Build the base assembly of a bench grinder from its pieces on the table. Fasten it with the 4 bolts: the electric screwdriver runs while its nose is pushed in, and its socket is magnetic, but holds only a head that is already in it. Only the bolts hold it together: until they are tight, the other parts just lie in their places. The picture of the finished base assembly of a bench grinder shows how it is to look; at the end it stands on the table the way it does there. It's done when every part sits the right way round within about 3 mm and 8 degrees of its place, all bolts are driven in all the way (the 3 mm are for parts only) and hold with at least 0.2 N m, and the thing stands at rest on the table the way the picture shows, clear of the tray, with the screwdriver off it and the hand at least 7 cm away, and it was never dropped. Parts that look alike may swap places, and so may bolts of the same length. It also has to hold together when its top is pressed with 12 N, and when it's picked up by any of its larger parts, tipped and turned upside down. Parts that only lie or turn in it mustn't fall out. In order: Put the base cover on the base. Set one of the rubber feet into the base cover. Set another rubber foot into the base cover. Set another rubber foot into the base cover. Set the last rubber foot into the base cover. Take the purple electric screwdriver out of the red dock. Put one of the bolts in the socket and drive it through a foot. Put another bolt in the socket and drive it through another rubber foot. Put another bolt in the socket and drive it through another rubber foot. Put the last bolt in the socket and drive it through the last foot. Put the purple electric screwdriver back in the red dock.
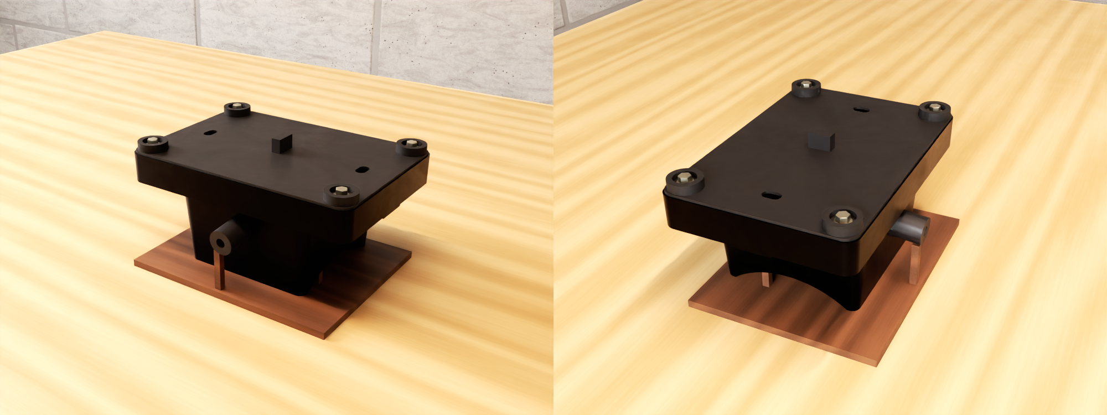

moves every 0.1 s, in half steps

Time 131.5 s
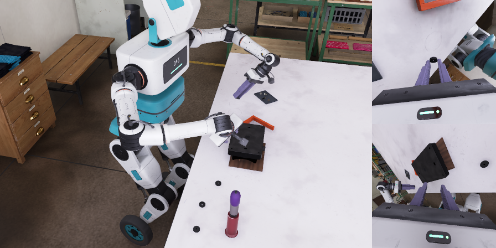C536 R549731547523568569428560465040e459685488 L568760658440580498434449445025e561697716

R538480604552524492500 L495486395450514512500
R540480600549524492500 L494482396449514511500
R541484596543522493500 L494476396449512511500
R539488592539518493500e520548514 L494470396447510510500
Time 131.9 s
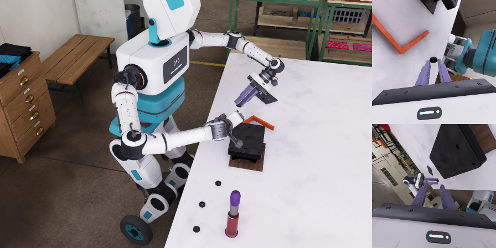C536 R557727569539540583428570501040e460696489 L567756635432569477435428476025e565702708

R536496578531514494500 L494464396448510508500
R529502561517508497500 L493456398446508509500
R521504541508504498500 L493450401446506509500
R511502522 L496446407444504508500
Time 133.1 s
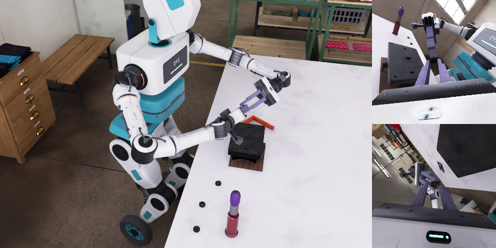C536 R564726584546525585431570517040e466703493 L566730591423519440444434550025e567716687

hold
hold
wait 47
R503502509
R510506521497498501500
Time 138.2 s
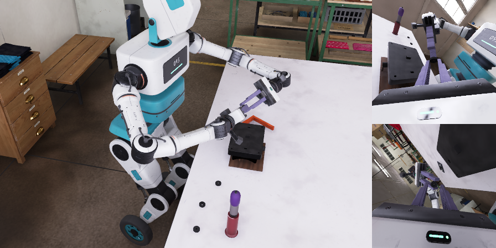C536 R565727585546525585431570517040e467704493 L566730592423520440444434550025e567716687

R514508529
R516506530496498502481
R510504521
hold
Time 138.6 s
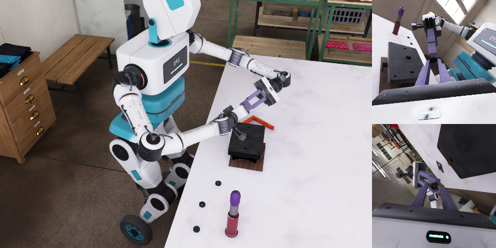C536 R568728591544528585430570514040e473703495 L566730592423520440444434550025e567716687

hold
hold
L500500500
hold
R500500500500500500496
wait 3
Re492540512
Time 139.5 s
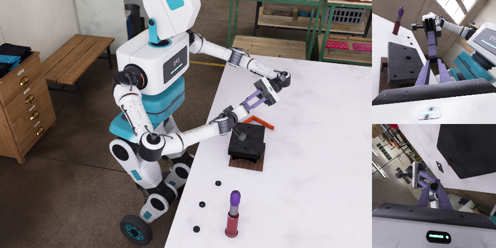C536 R567728591545528585430570514025e473703495 L566730592423520440444434550025e567716687

hold
hold
hold
hold
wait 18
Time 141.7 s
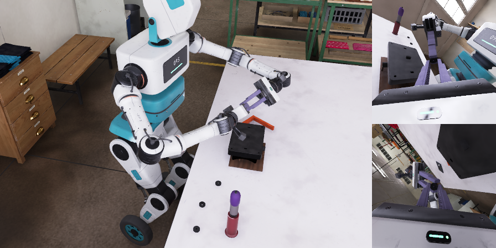C536 R568728591545528585430570514025e472708497 L566730592423520440444434550025e567716687

L500500500499500502514
L500500500499500502510
L500500500500500500500
hold
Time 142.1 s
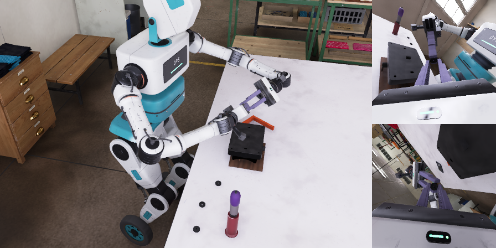C536 R568728591545528585430570514025e472708497 L566730592422519440445434551034e567716687

hold
hold
R497498493 L502500504
R488494479 L506504512
R480490462497500501500 L513508523
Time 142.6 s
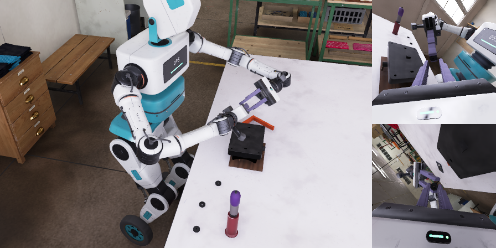C536 R567727588545528585430570514025e470707496 L567730593422519440445434550035e567716688

R475490444493498503500 L518510534
R482496432482496509500 L519510535
R498512426463494516500 L518510530
R515524428449492521500 L512508521
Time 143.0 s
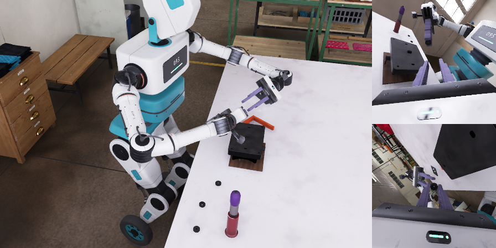C536 R563727574541543581425566502025e466699492 L571733600423519440444434550035e567716690

R526530433443492524500 L505504511
R531530437440492524500
R533526438440492524500e584418541
R533526438440494524500 Le503496502
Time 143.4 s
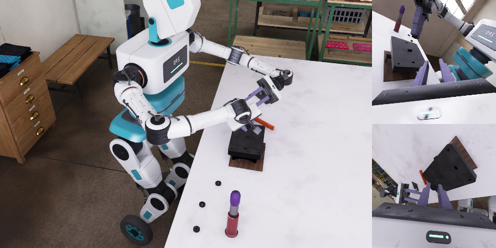C536 R569733560525579556416546472025e482682497 L572733601422519440445434550035e567714690

R531526437440494524500e584436565
R530532436440492524500
R529532433442492521500
R522542443451494518500
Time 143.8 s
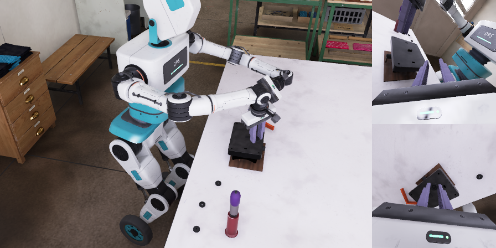C536 R576740546507598517412514454025e499672513 L572733601423519440444434550035e567716691

R515548464468496512500
R507546483481496506500
R503530492
R501514498
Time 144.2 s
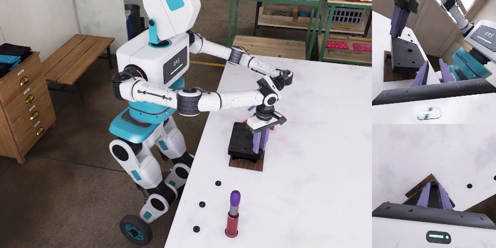C536 R578748540500600501413501450025e506674520 L572733601422519440445434550035e567716691

hold
hold
hold
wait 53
R500504500502500501500
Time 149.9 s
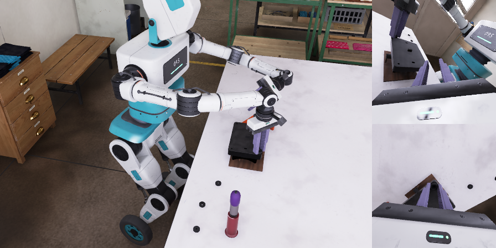C536 R578749540501600501413501450025e505674520 L572733601422519440445434550035e567716691

R500506500502500504500
R500508500503500507500
R499508502504500505500
hold
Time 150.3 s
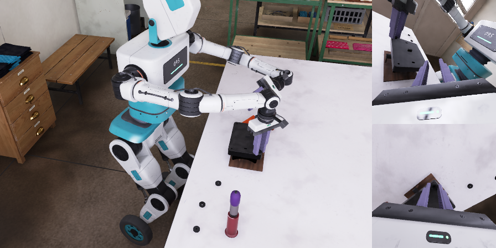C536 R578750540497600503413499450025e507676522 L572733601422519440445434550035e567716691

R500504500
R500504500499500502500
hold
hold
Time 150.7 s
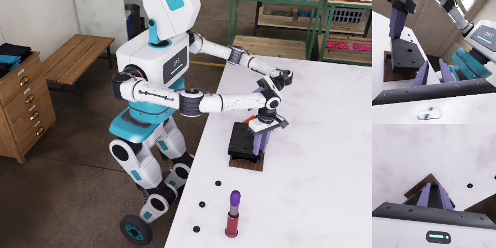C536 R578750540496600503413498450025e507676522 L571733601422519440445434550035e567716691

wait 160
R500502500500500500514
R500502500500500500510
hold
hold
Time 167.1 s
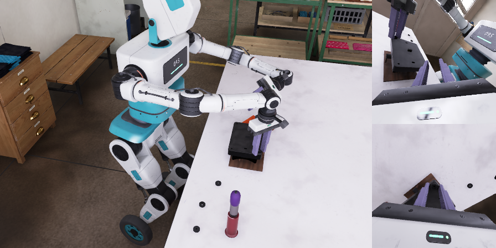C536 R578750540496600503413498450036e507676522 L572733601422519440445434550035e567716691

hold
R501488498
R501472498
R495458497502500501500
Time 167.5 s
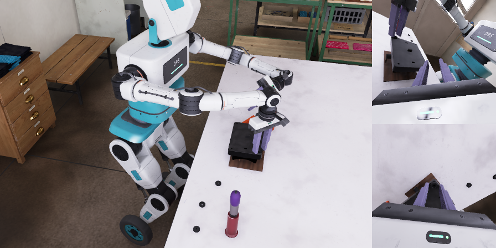C536 R578747540496600503413498450035e507675522 L572733601422519440445434550035e567716691

R488452492503500502500
R473470479508502506500
R454500468515504510500
R437528461523506513500
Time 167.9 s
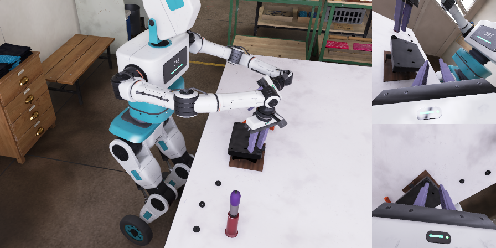C536 R570743535491599512412498452035e503673517 L572733601422519440445434550035e567716691

R428542460525508513500
R424546462525510513500
R422546466527512514504
R419544469528512512500
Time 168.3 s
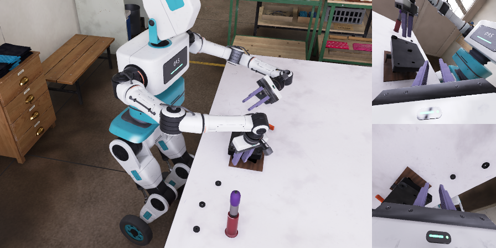C536 R554753527484593532409498459035e491681504 L572733601422519440445434550035e567716691

R419542473529514510500
R423544478529516508500
R429550483527516506500
R449552489521514505500
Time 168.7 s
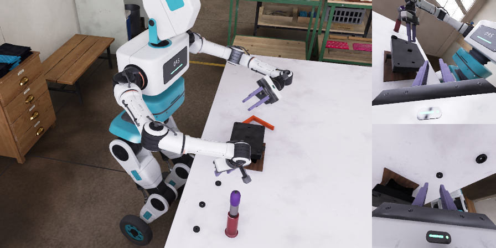C536 R537763522484584552405501470039e476690494 L571733601422519440445434550035e567716691

R471550497512508503500
R488536499
R496520499
R500508500500500500500
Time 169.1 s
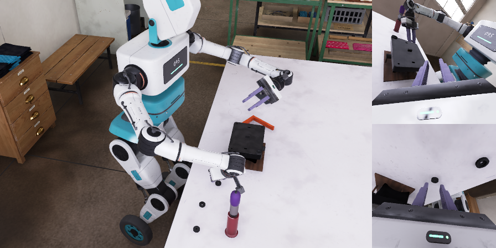C536 R535770522485582556404501472039e473695493 L572733601422519440445434550035e567716691

hold
hold
hold
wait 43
R500512500
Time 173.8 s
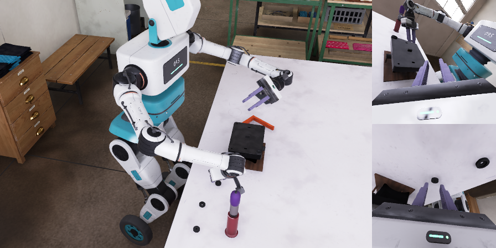C536 R535770522485582556404501472039e473695494 L572733601422519440445434550035e567716691

R500526500500500500483
R500522500
hold
R500500500
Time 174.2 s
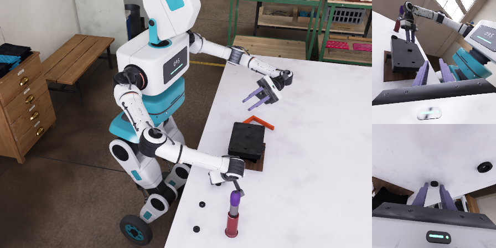C536 R535774522485582556404501472039e474697494 L572733601422519440445434550035e567716691

hold
hold
hold
R500500500500500500496
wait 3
Re495520504
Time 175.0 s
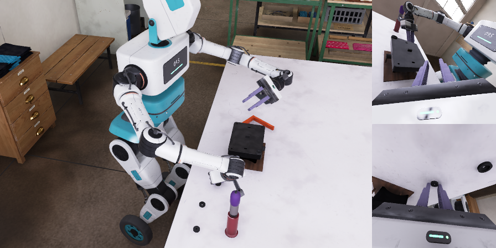C536 R535774522485582556404501472025e474697494 L572733601422519440445434550035e567716691

hold
R498502499
hold
hold
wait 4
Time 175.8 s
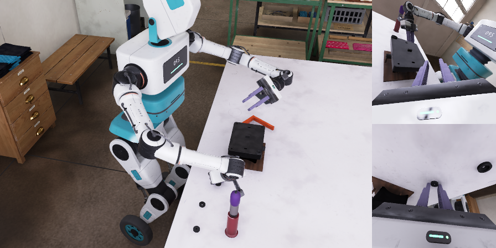C536 R535774522485582556404501472025e473699495 L572733601422519440445434550035e567715691

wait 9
R500494500 L498498499
R500478500 L496494495497498501500
R501456503501500498500 L492482487492492502500
R505434511505500496500 L487464477481484504500
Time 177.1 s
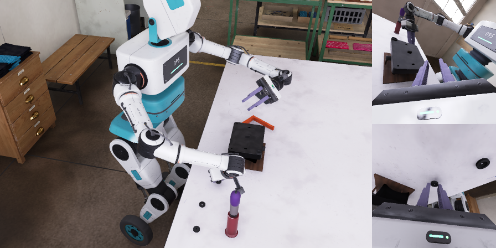C536 R535769522485582556404502472025e472697494 L571731600424517437444435551035e566716692

R509420523513496492500 L483448469472478505505
R516412540524494483500 L479438464467474506500
R522410556534492475500 L479432464464472507500
R525414566539490471500 L478430465461472507500
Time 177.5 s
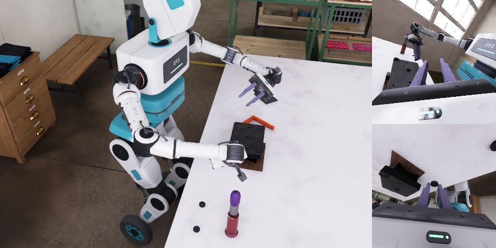C536 R538750531492573568406518470025e469695492 L566718592437498423436445554040e560720701

R527416570543490469500 L476432461464472507500
R526418571544488467500e497514501 L473440455469476506500
R525418573543488466500 L472450452477482506500e485528494
R526416571544490467500 L476464454485490504500
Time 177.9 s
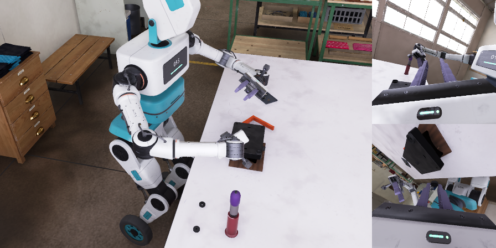C536 R544732546501549587417549473025e469697492 L560705582452477416429455553040e554727703

R526414571545490466500 L481478465493494500500
R527416570545490466500 L488492479497498501500
R524414567544488467500 L494498491
R521420561539490471500
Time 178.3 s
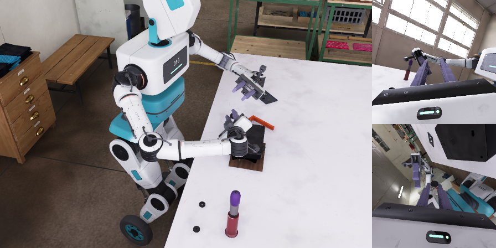C536 R549713562501517599435575488025e474704496 L557702577454474415427456553040e554729700

R518430551534492475500
R512444540526494479500 L500500500
R507460529519496486500
R504478515510498492500
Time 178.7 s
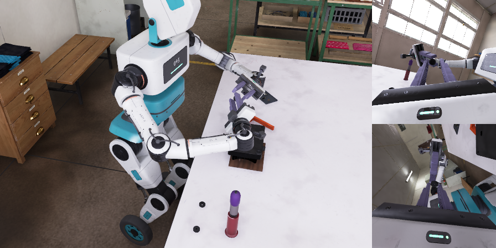C536 R552700571497497600448585501025e480709501 L557702577454474415428456553040e554729700

hold
hold
hold
hold
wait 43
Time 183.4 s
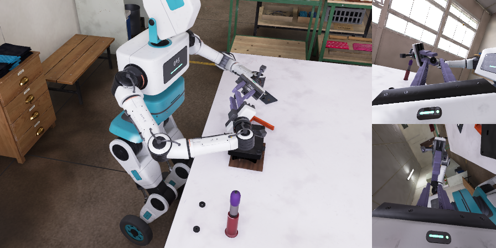C536 R552699571496495600449586502025e480709501 L557702577454474415428456553040e554729700

L497498491
L490494479500502500500
L486492474500504500500
L488494472500504500481
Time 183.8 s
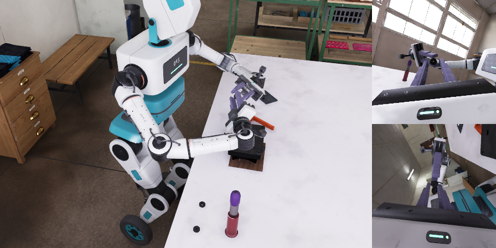C536 R552699571496495600449586502025e480709501 L556701573452474416428456555040e556729697

L492496480
hold
hold
hold
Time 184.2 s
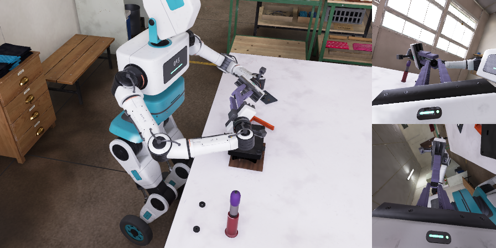C536 R552699571496495600449586502025e480709501 L555701571451474417429456555025e556730695

hold
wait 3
R500500500 Le491514492
hold
hold
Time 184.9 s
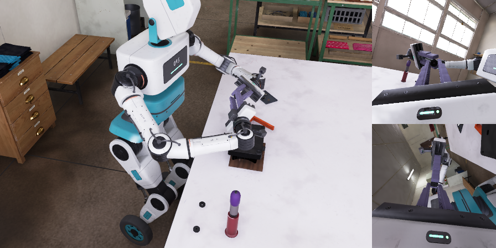C536 R552699571496495600449586502025e480709501 L555701571451474417429456555025e555731694

R500500500
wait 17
R500500500500500500515
R500500500500500500510
hold
hold
R499498497 L502502504
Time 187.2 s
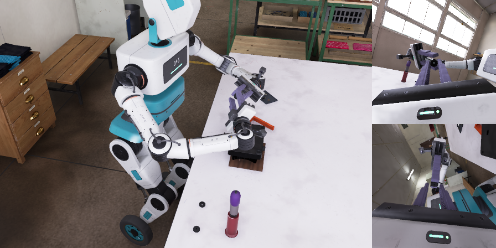C536 R552699571496495600449586502035e480709501 L555701571451474417429456555025e555731694

R494496488 L509506516
R489494478 L516510530501500498500
R481490468 L525518544503502495500
R479488464 L532528546511502491500
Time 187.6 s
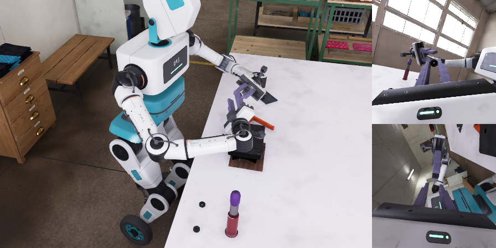C536 R550698567497496600449586502035e478709500 L558703577451475416428457555025e554730698

R481490468 L533540533525502481500
R488494479 L532546520538504473500
R494496488 L533548508546504468500
L530546502547502467500
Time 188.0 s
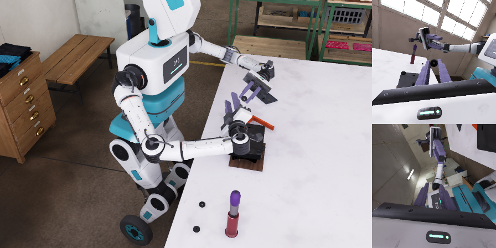C536 R547696562497495600449586502035e475708498 L565713582447506415422458546025e561718702

R500500500 L528542498547502467500
L527542496548504465500
L527540496548504465500
L528538498548502465500
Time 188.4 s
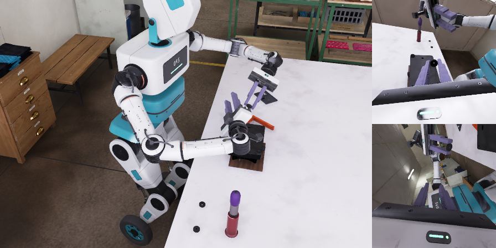C536 R547696562496495600449586502035e475708498 L571722581452548427413464534025e569706696

L529538500548502465500
L530536502548502465500
L530536502547504467500
L530536502547504467500
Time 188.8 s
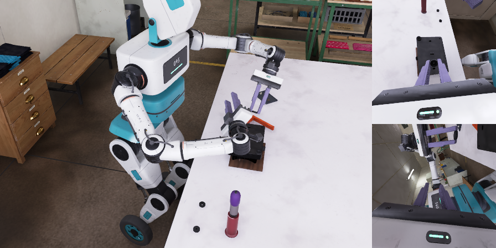C536 R547696562496495600449586502035e475708498 L578730582467581452406477525025e575695683

L532536503548502465500
L534538504548502465500
L534546507544504467500
L532552507539504471500
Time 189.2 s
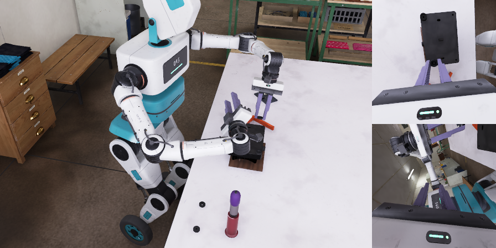C536 R547696562496495600449586502035e475708498 L585739583489598485403493522025e577686665

L521552505528502480500
L511546502515502489500
L503530502506500495500
L500514500
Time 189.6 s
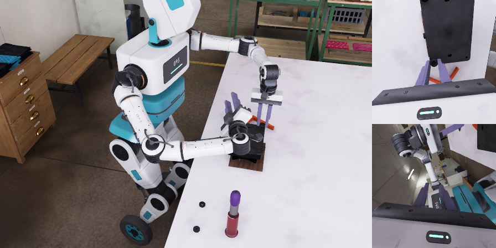C536 R547696562496495600449586502035e475708498 L589748584500600500403500522025e576687658

hold
hold
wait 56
L500502500
L500506500
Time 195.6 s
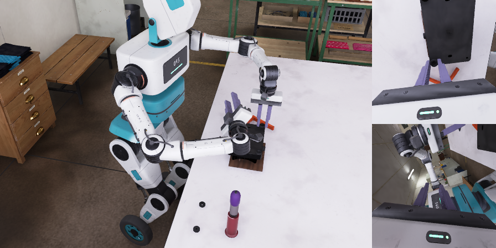C536 R547696562496495600449586502035e475708498 L588749583500600499402500522025e576687658

L502508501
L502508501
L500506500
hold
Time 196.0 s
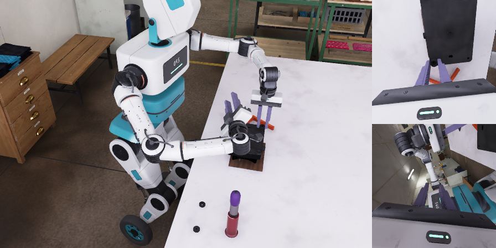C536 R547696562496495600449586502035e475708498 L589750584500600499402500522025e576688658

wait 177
L500502500500500500514
L500502500500500500510
hold
hold
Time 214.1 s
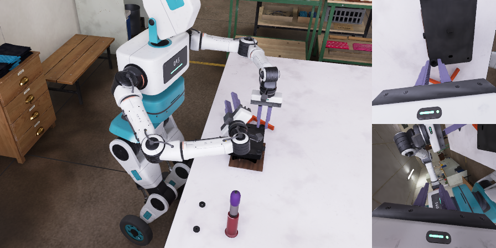C536 R547696562496495600449586502035e475708498 L589750584500600499402500522028e576688658

hold
hold
R499502497 L500496500
R497512491493500500500e495488494 L501482498
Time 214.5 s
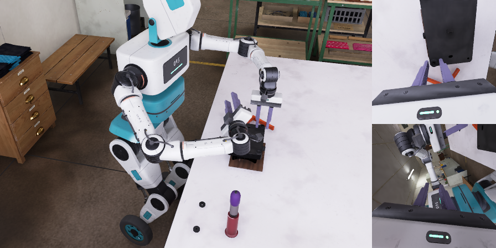C536 R547696562496495600449586502035e475708498 L589750584500600499402500522035e576688658

R490526479483502500500 L502466501
R481544460471502500500 L503452507
R474562446461502500500 L506446516
R471572436453502502500 L514460539
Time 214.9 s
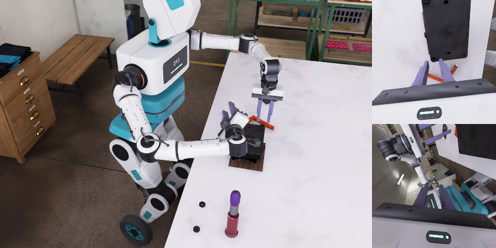C536 R544706554498516599449585486035e471703494 L589741585500600499402500522035e577684659

R468576430448502501500 L521484565
R468578427446502501500 L527506581
R466580423446502501500e464464482 L529518585
R465578420446500501500 L528524587
